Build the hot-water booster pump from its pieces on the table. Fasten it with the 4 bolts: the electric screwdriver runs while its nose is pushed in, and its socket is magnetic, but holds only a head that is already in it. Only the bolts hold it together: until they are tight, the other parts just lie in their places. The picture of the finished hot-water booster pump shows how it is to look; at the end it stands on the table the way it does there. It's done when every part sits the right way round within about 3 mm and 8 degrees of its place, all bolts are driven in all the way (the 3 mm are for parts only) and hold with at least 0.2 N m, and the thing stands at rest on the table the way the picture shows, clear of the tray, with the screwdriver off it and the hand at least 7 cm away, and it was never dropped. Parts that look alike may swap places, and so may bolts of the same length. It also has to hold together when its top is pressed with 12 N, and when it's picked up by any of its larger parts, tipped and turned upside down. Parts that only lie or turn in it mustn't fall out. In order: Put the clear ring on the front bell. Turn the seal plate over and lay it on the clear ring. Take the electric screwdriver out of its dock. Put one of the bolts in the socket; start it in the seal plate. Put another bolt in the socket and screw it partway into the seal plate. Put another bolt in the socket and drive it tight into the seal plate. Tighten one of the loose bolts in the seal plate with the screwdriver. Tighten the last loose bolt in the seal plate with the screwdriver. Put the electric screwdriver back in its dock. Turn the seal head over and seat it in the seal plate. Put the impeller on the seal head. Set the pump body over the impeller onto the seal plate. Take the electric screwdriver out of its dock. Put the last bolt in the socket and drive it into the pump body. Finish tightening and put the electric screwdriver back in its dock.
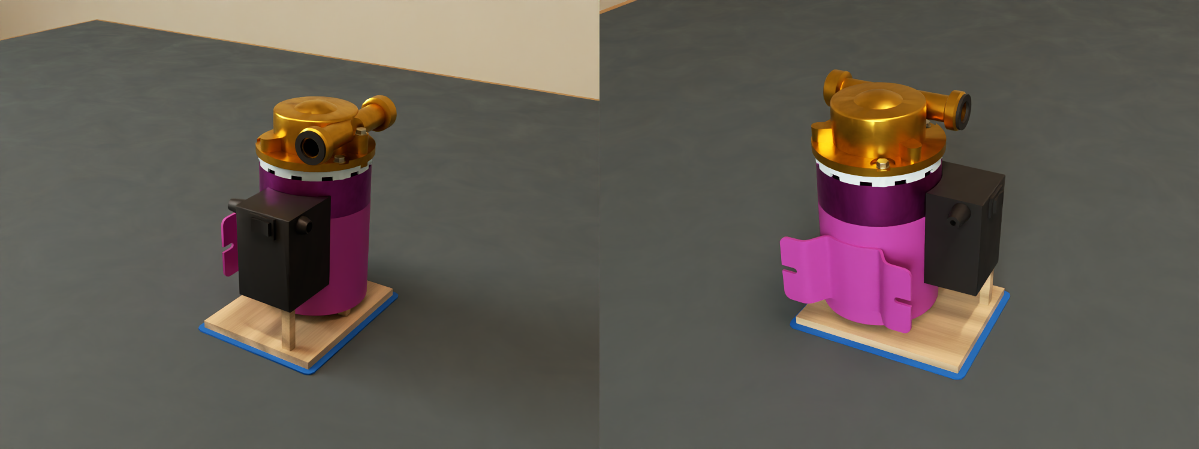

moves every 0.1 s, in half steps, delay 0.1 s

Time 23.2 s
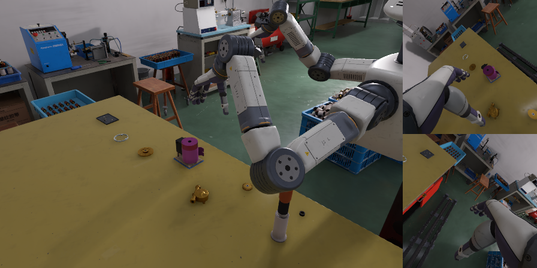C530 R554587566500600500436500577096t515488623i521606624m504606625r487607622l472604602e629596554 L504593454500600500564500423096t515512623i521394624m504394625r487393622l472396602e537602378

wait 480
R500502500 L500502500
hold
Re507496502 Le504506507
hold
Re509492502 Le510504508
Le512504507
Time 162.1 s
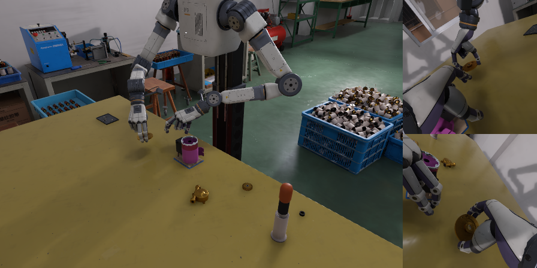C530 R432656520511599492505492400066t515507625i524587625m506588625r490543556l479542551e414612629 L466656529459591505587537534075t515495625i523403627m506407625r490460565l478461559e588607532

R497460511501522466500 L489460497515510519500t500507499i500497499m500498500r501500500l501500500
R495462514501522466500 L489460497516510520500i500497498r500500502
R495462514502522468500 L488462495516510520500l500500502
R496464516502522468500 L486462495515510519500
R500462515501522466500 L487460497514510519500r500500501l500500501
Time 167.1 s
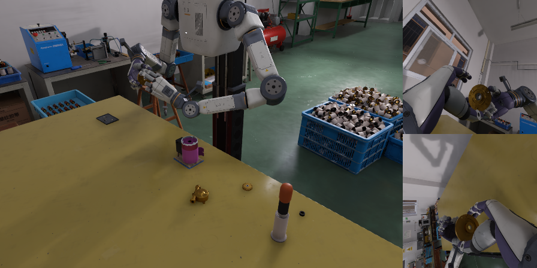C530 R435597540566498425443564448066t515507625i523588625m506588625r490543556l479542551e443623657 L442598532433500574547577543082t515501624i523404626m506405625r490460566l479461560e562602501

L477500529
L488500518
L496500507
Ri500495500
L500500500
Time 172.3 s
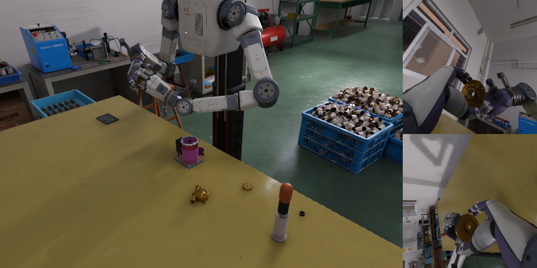C530 R435597540566498425443564448085t515497625i524597625m506597625r490540566l479539559e443623657 L436598538434500575548577542066t515494624i523413625m506413625r490457556l478458551e557605503

hold
hold
hold
hold
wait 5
R490500509 L504498493499498498500
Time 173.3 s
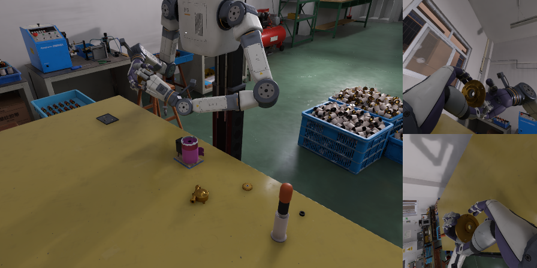C530 R435597540566498425443564448085t515497625i524597625m506597625r490540566l479539559e443623657 L436598538434500575548577542066t516494625i523413625m506413625r490457556l478458551e557605503

R477500523 L512498482497496497500
R466502534500496506500 L510502468494492493500
R464504537500490515500 L502508462489486491500t500488499
R471506529502484522500 L494514456486480487500
R480508518501480527500 L493516452485478483500
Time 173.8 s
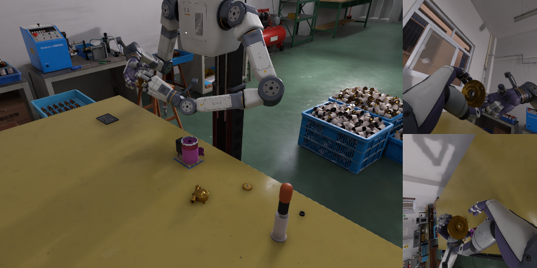C530 R428598547569503428441560446085t515497625i524597625m506597625r490540566l479539559e438620663 L437599531429508570549576542066t515494624i523413625m506413625r490457556l478458551e561603501

R491508507502478531500 L494516448485476481500t501489500
R498510501500478531500 L496516447483478482500
R499510498501478533500 L499516452482480480500m501505499
R498510499502478531500 L502516456482482478500t501488500
R498510499502478531500 L507518457482482478500i499505500
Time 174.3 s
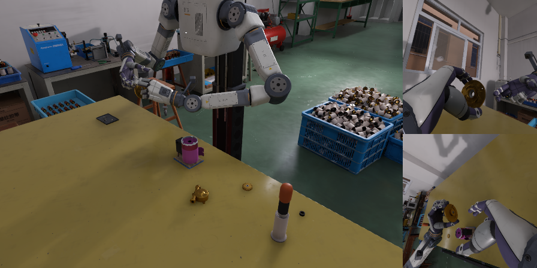C530 R427602548579526444439543434085t515497625i524597625m506597625r490540566l479539559e425614665 L436605517420532551555573540066t515495624i523413625m507413625r490457556l478458551e567599500

R498510499502478531500 L511522458479484477500m500504500
R499512498501478533500 L514522459479486477500
R499510498501478533500 L515522463480488474500
R499510498502478531500 L516520467480490474500
R501510498502478531500 L519518470480494474500
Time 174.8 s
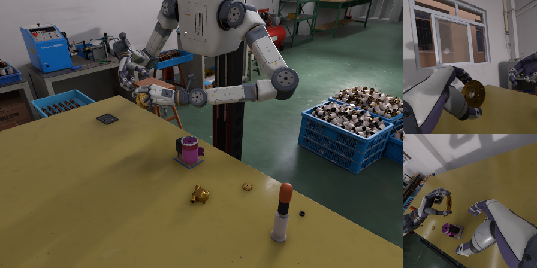C530 R426605549578549461443528423085t515497625i524597625m506597625r490540566l479539559e416610662 L439612506425557533566567534066t515494624i523413625m506413625r490457556l478458551e572592496

R501510498500478531500 L524518473480496474500
R502510499501478533500 L530520473480498472500
R502510501503478532500 L535520478480502472500
R501510502502478531500 L536518480482504472500
R500510500500478531500 L539516483482504472500
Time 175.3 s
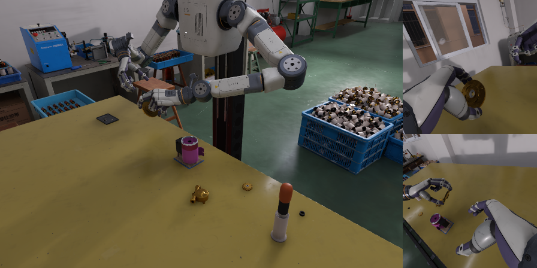C530 R426609549567570476453515413085t515497625i524597625m506597625r490540566l479539559e410607658 L447618499441578521580555524066t515494624i523413625m506413625r490457556l478458551e575576488

R499510498500480531500 L540514487482506472500
R502510499501478533500 L543514490482510472500
R502512499503478532500 L543512492484512471500
R502510499502478531500 L546510494486512473500e497424480
R504510499500478531500 L546510495486514473500
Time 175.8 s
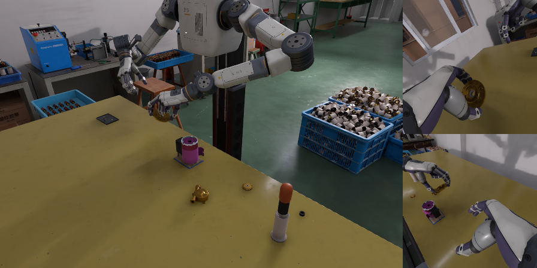C530 R426612549548587488468505405085t515497625i524597625m506597625r490540566l479539559e405604654 L459622496463592512593536510066t515494624i523413625m506413625r490457556l478458551e575557481

R504510499500478531500 L547514497486518473500
R504510499500478531500 L547522504487520475500
R504512499502478531500 L547534506489520476500
R506514500502478531500 L548546510489520476500
R506512500502480531500 L544550509490518478500
